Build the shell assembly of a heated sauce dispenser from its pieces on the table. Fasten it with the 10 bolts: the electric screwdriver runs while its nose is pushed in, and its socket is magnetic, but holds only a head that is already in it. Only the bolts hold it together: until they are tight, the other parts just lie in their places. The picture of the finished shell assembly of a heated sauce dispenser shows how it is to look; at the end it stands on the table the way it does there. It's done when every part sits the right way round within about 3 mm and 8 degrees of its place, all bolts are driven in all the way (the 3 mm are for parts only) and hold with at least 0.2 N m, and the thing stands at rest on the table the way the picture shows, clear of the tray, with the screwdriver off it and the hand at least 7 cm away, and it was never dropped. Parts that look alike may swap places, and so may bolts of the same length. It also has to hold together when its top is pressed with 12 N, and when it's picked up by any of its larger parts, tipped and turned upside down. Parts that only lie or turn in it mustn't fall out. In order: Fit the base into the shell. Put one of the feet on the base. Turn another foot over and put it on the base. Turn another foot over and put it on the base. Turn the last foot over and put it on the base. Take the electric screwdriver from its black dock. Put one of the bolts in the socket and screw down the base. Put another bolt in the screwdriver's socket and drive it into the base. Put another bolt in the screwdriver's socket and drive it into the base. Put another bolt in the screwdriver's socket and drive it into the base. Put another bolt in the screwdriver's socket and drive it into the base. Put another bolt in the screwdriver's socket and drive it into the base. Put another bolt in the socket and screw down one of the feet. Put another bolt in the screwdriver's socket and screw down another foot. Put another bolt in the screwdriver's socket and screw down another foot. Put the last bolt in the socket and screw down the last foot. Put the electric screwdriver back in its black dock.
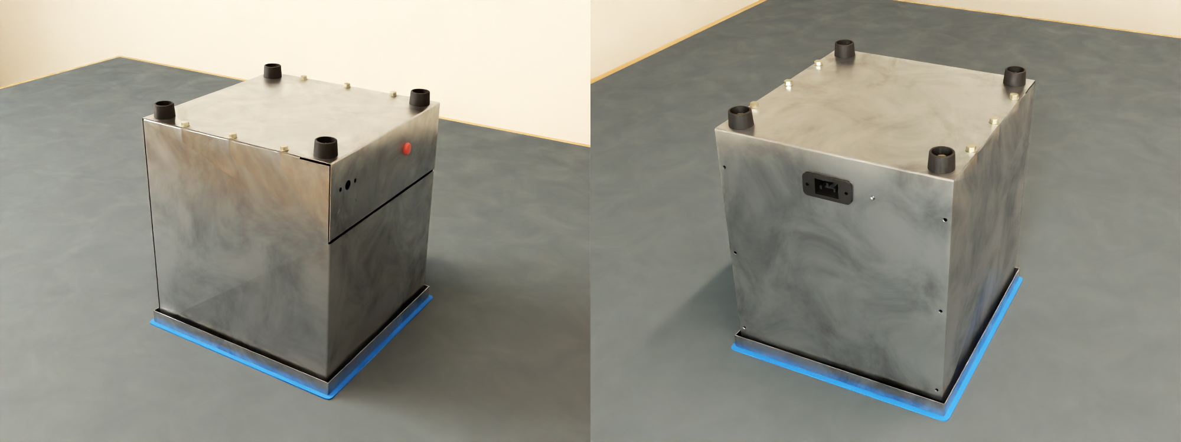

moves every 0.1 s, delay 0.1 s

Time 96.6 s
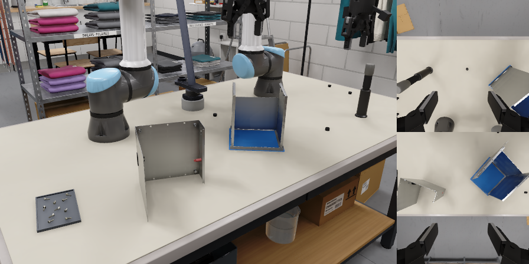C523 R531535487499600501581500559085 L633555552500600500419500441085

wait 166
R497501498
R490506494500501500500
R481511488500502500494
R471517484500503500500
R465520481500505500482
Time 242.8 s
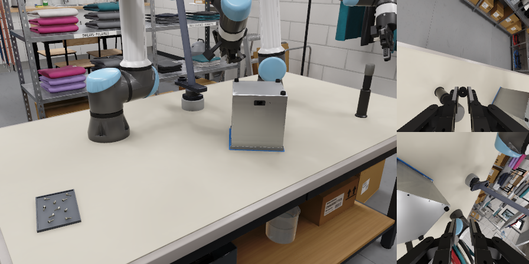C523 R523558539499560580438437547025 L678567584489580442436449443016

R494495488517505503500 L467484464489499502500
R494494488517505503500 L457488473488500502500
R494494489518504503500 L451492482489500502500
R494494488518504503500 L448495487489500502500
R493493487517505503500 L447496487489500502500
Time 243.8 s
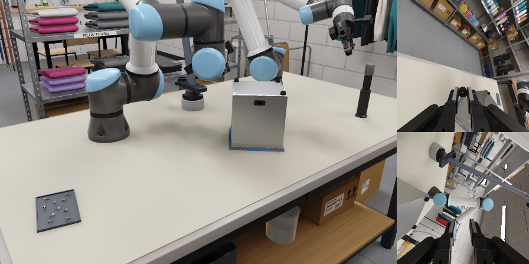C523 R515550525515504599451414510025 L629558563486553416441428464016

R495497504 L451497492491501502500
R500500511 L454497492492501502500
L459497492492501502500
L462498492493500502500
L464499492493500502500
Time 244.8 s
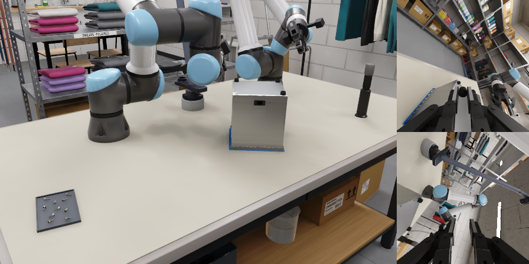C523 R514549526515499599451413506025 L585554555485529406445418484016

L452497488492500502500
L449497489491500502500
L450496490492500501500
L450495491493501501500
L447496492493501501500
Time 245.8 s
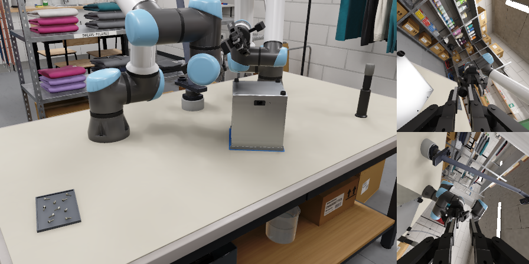C523 R514549526515499599451413506025 L530550545485504401450414504016

L463497483496501501500
L473498482
L485500483
L494500487
L499500493
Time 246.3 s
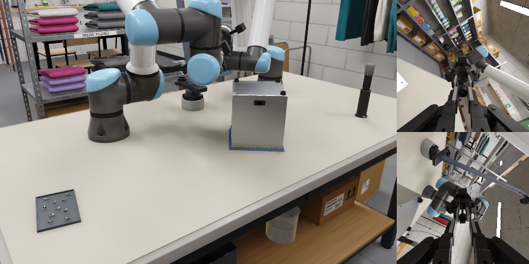C523 R514549526515499599451413506025 L515549536485500401451413508016

hold
hold
hold
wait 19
R500500501500500500503
R500500502
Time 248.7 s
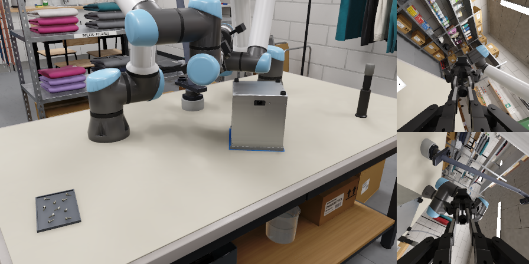C523 R514549526515499599451413506025 L515549535484500401451413508016

R500500503500500500496
R500500503
R501500503
R501500503
R500500502
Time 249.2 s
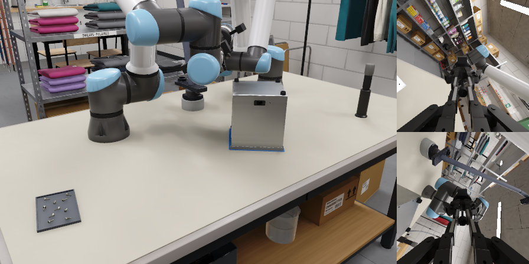C523 R514549528515499599451413506024 L515549535484500401451413508016

R499500502
R500500502500500500487
R500500501
hold
hold
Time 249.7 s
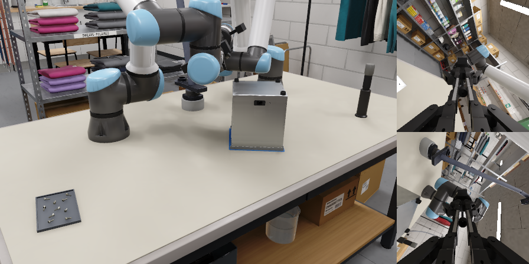C523 R514549529515499599451413506015 L515549535484500401451413508016

R500500500500500500495
R500500500500500500504
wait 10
L500500500500500500515
L500500500500500500512
hold
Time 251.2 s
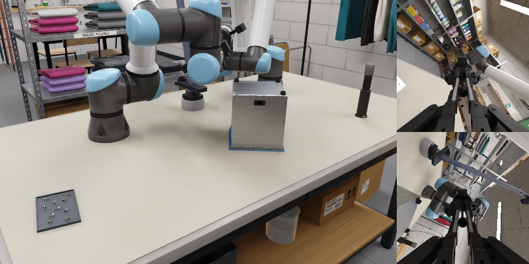C523 R514549529515499599451413506015 L515549535484500401451413508027

hold
hold
hold
R500500498
R500501490499501501500 L500500502
R501502483498502502500 L501500505
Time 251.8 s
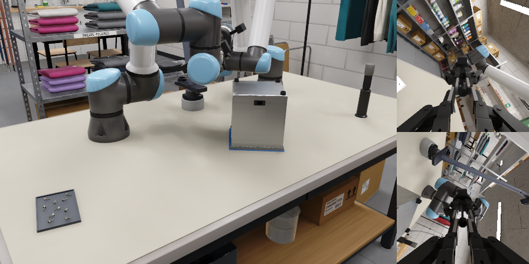C523 R514549528515499599451413506015 L515549535484500401451413508028

R503504485495505506500 L503500512
R506507491492508509500 L507500518
R507507496491510511500 L516499523
R507507498490511512500 L527499524
R507506498489511512500 L534500522
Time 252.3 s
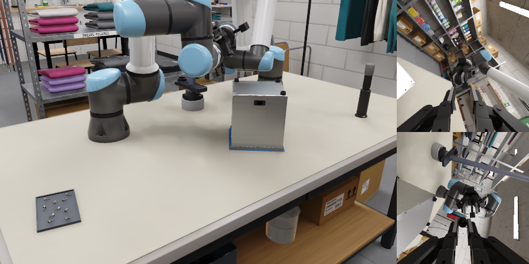C523 R516552522526513596466408522015 L520549544484500401451413508028

R507506499489511512500 L536500518
R506506499489511512500 L534499515
R505506499489511512500 L528500512
R505506499489511512500 L521500509
R505505500489511512500 L514499506
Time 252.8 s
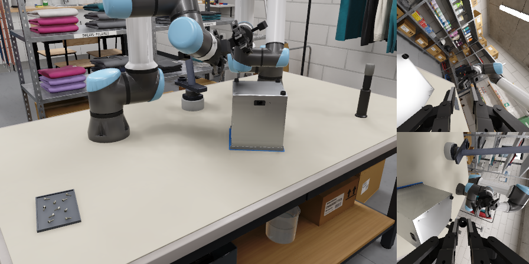C523 R519556521538538585494410543015 L537549553484500401451413508028

R505505500490511512500 L507500503
R506505500490511512500
R506505500489511512500
R505505500489510512500
R504505500489511512500
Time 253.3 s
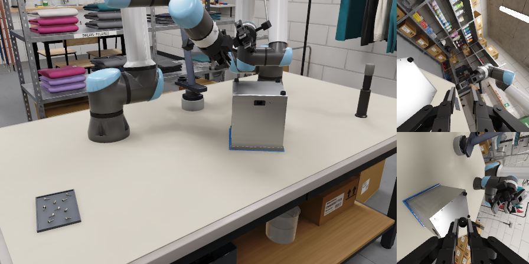C523 R522559521541561568523421557015 L540549554484500401451413508028

R504506499489511512500
R504505499489510511500
R504505500490510512500
R504505500489511512500
R504505499489511512500
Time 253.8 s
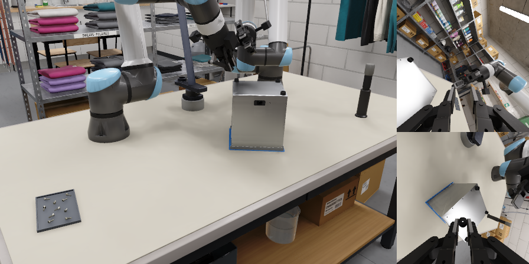C523 R525562520535580548551441563015 L540549554484500401451413508028

R503505499490510511500
R503505499490510512500
R504505499489511512500
R505506499489511512500
R505507499490510512500
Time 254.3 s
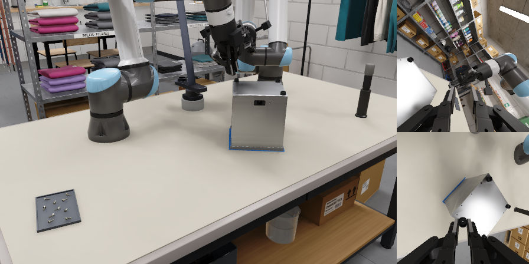C523 R527564520523594525573467559015 L540549554484500401451413508028

R505507500490510512500
R505506500490510511500
R505507499490510511500
R505510499492508510500
R506512501494506508500
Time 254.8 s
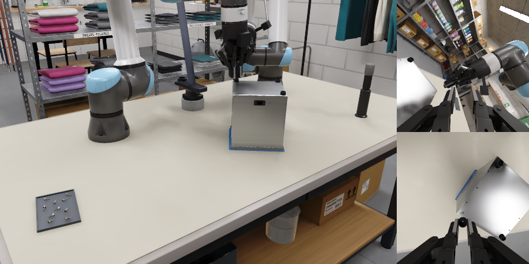C523 R529568519504600505588494548015 L540549554484500401451413508028

R504514502497503504500
R501514502499501501500
R500509501
hold
hold
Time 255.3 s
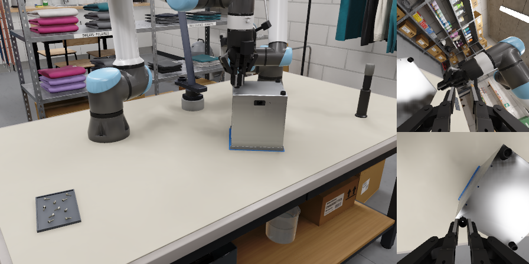C523 R531574520499600501590501544015 L540549554484500401451413508028

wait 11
R500501499
R500504499
R500506499
R501507499
R500506500
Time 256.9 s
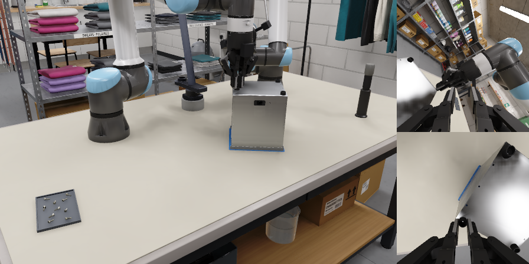C523 R531576519499600501590501544015 L540549554484500401451413508028

R500505500
R500504500
R500504500
R500503500
hold
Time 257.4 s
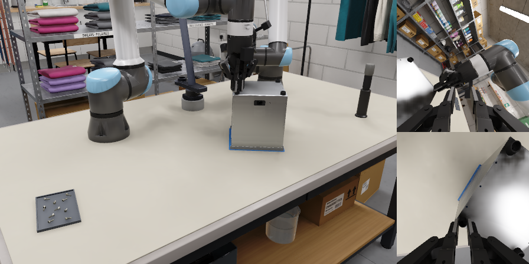C523 R531579519499600501590501544015 L540549554484500401451413508028

R500501500
hold
R500501499
hold
hold
hold
R500501500
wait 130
R499501500500500500514
R500501500500500500512 L503499507500499499500
L507498517501499498500
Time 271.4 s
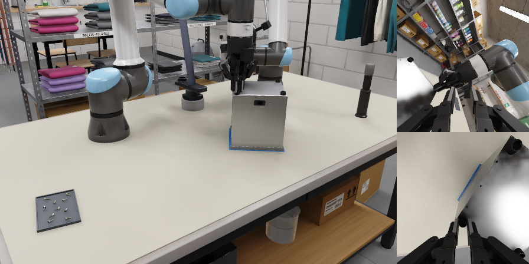C523 R531579519499600501590500544017 L540549554484500401451413508028

L515494522503499494500
R500499500 L524489521506497489504
R501498500 L528488517507497487500
R501498500 L527490514508497487500
R500495500 L526490511508497487500
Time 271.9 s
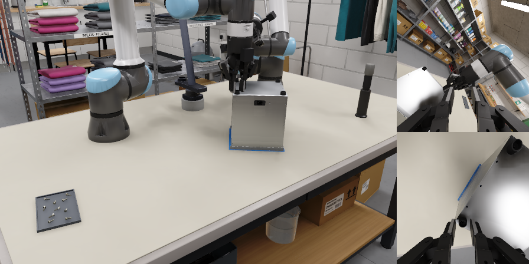C523 R531579519499600501590500544027 L549545563488508401439421501032

R499491500 L526490509509497488500
R497487498 L525491508509498488500
R493484494 L524492509509498488500
R482488485 L523494509509498488500
R470497475500500501503 L523495510510499488504
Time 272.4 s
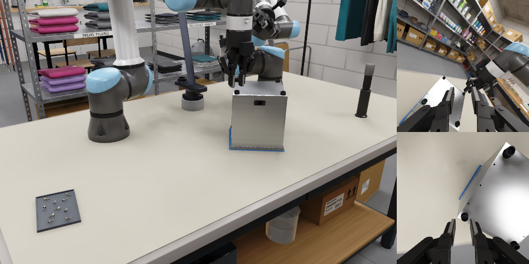C523 R530574518499600501590500544027 L563540568495524403422438489032

R463505469500500501503 L524495509510500489500
R460510465499500500496 L525495509510500489500
R460512464 L526498509511500488500
R461513463500500501493 L526499510512501488500
R461512463 L528499510513502489500
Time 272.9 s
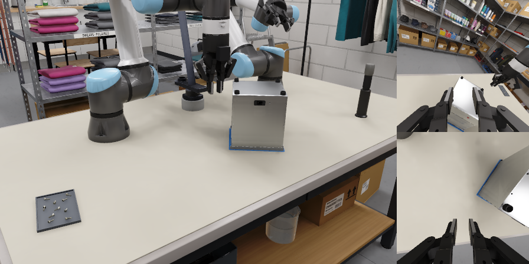C523 R510576502500600501590500544023 L576538573502540409411459480036

R460511464499500501496 L528499510513503489505
R461510464 L528500509514504489500
R461510463499500501496 L530501510515505490503
R462510463 L532502512515506491500
R463510465499500501497 L532502513515507492504
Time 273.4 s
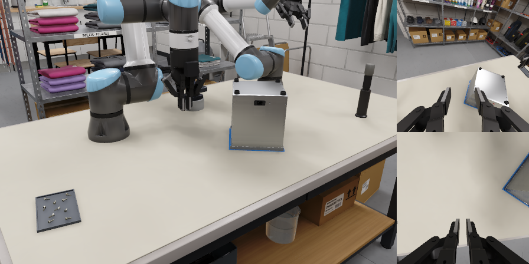C523 R489582483500600502590499544014 L591538577507560420403484480043

R464512465 L532502512515508493500
R463513464 L534502512515509494504
R462513464 L536503513515511496500
R462511465 L538504514515512498503
R462510466 L540503514513513499500
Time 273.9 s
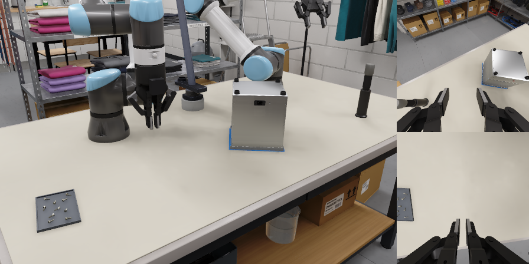C523 R468588464500600502590499544011 L610539584504578437400500495051

R462510466 L544501516512514501500
R462511466 L546500517509515503500
R463511464 L546500516507516505500
R463511464 L546505515504516507500
R463512466 L546513514500515508505
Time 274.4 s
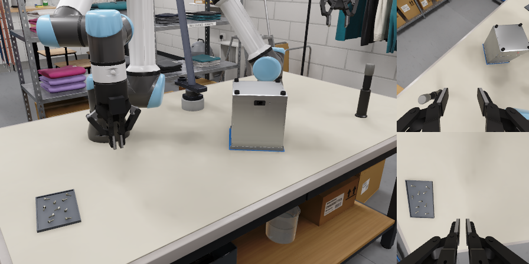C523 R448594446500600502590499544011 L633539593487587453402497521053

R463513467 L544521514496514508500
R461513465 L543528515494513508496
R464511467 L539533515491511507500
R470509473 L533537513489508506500
R476508478 L531542512487506505500
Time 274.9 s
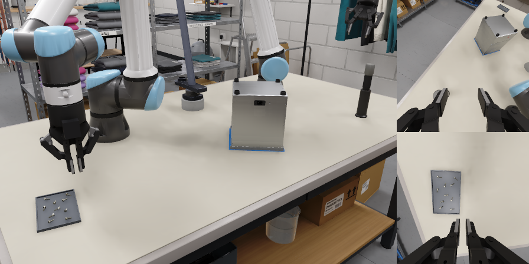C523 R428600428500600502590499544011 L656550600464580452412488546056

R482506483 L527543510486505503500
R490503490 L526543508487503502500
R496501496 L525543506487502501500
R500500500500500500500 L522542503488501500500
L517538499491500499500
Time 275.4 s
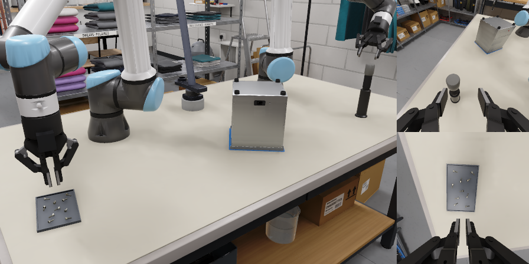C523 R419602420500600501590499544011 L671573605454563437417495556056

L509531494495499499500
L500522488
L496511490
L497504495
hold
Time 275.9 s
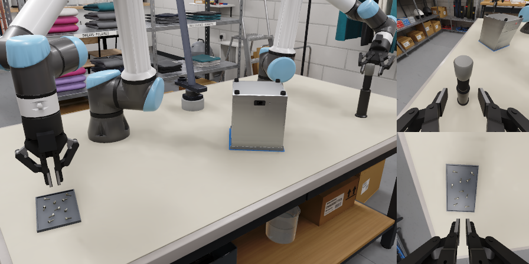C523 R419603421500600502590499544011 L675588602454557432417500556056

L500499500
hold
L500500500
hold
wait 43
R499501500500502500500 L499502498
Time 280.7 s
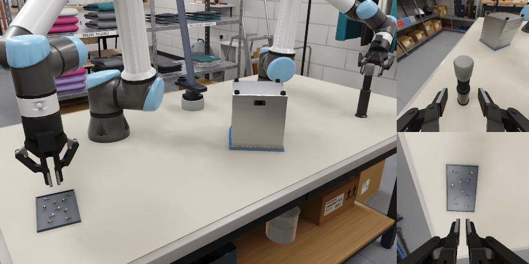C523 R419603421500600502590499544011 L675588602455557432417500556056

R498503501500506500500 L496505495
R497506503500511500500 L494508491500500500495
R496507504500515500500 L493511487
R495508504500517500500 L492512487500500500495
R496508505500518500500 L491511488
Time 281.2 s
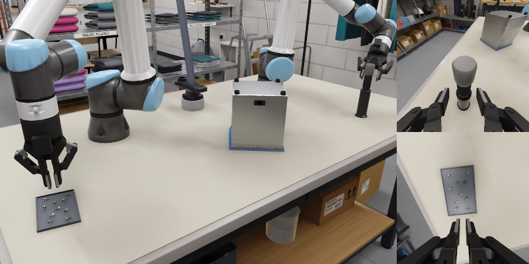C523 R418605422500600502596499527011 L672592597454557432417500556045

R497508505500518500500 L492509490500500500497
R497506504500518500500 L494507492
R496506503500518500500 L496504494
R497506503500518500500 L497502497
R497506504500518500500 L498501499500499499460
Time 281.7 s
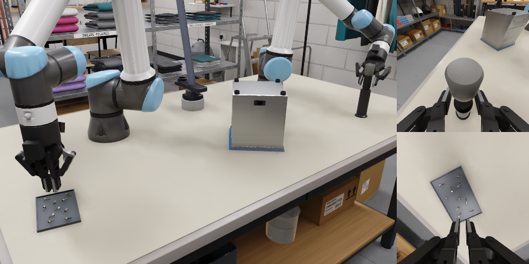C523 R416609424500600502600500493011 L668596593454557432417500556042

R497505503500518500500 L500500499500499499460
R497505503500518500500 L500500499500500500490
R497506504500519500500 L500500499500500500490
R496506504500518501500 L500500499499500500490
R496506503500518501500
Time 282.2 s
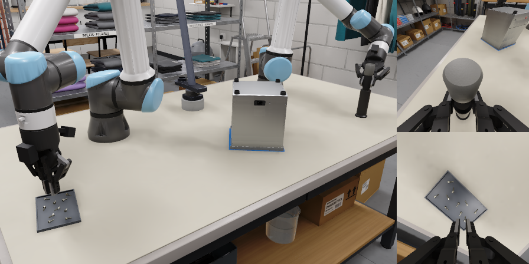C523 R414612426501600501591500459011 L668596593455558432417500556029

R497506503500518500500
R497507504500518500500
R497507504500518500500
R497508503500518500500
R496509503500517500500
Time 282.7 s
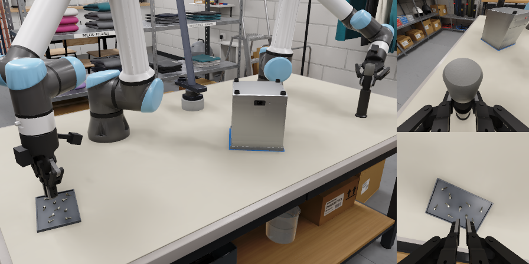C523 R413616428500600502572501430011 L668596593455558432417500556029

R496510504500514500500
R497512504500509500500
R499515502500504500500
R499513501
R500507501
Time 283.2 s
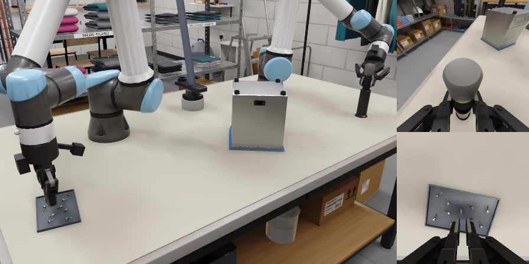C523 R411622430500600502558501418011 L668596593455558432417500556029

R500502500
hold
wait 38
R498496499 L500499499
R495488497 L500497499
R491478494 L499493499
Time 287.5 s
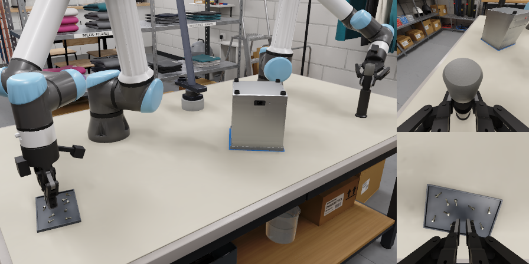C523 R411623430500600502558501419011 L668596593455558432417500556029

R489469492 L499491499
R487465490 L500486499
R487468491 L501481500
R488476493500500500500 L501475500
R490482494 L501470500
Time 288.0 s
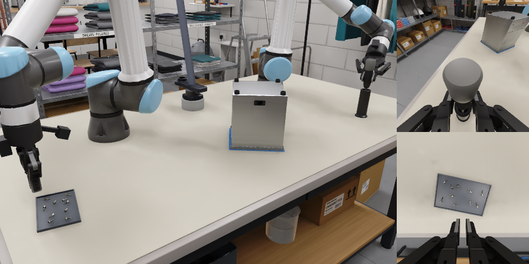C523 R405608426500600501558501419011 L668590592455557432417501555029

R493490496 L501466500
L499464501
R499499500 L498460499
L496455496
L487458491500501501500
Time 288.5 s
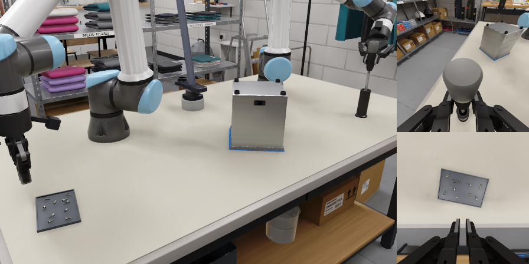C523 R402602424500600501558501419011 L668572592455558432417501555029

L472468484500502501500
L460477479
L456484477499502500500
L456490477499503500500
L456493477500503500500
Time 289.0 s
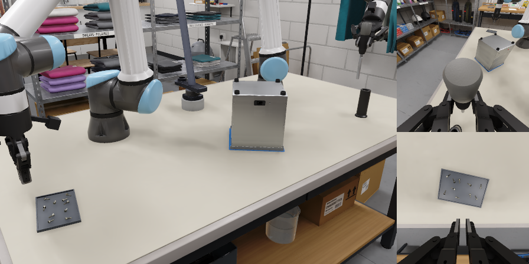C523 R402602424500600501558501419011 L652556583453558433418500557029

L455493476500503500500
L457493475499503500500
L457492475499503500500
L455491476500503500500
L454491476500503500500
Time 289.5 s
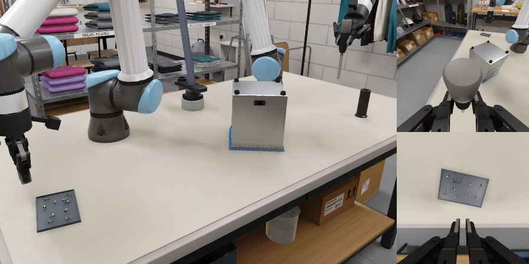C523 R402602424500600501558501419011 L628552570449557436422500562029

L455492475499503500500
L455493475499503500500
L455493475499503501500
L455492475499503501500
L455493474499503500500
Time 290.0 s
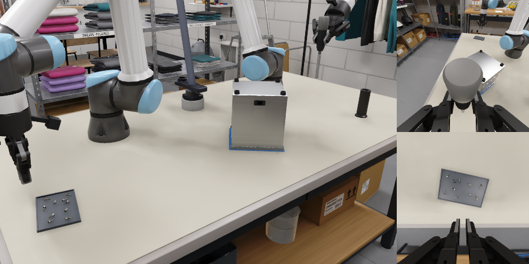C523 R402602424500600501558501419011 L603548557445558440426500567029

L455492475499503500500
L455492475499503500500
L455491476499503500500
L453489475499503501500
L453490475498503501500
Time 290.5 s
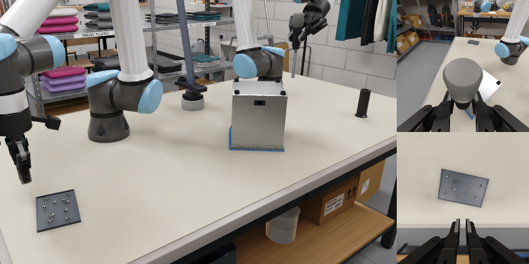C523 R402602424500600501558501419011 L578544544441558444431500572029

L456492475498503501500
L458493475499503501500
L458494475499503500500
L457494474499503500500
L457494474499503501500
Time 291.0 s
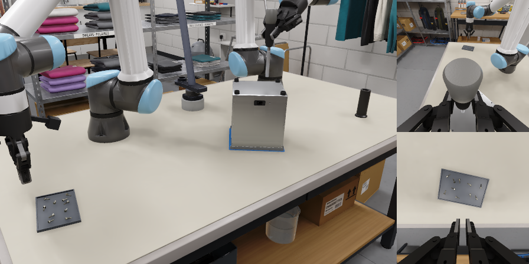C523 R402602424500600501558501419011 L553540531438558447435500576029

L456494473499503501500
L456493473
L455493474499502500500
L455495476499502501500
L458497478499501501500
